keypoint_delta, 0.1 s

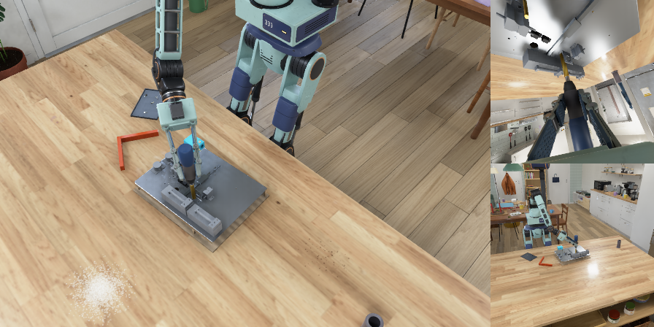R -148 842 709, 22 49 -84, 97 -2 24, 29. Base. Camera 1765, 0 75 66, 100 0 0

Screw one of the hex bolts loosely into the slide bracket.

R502501498528499507472501493 B500500500
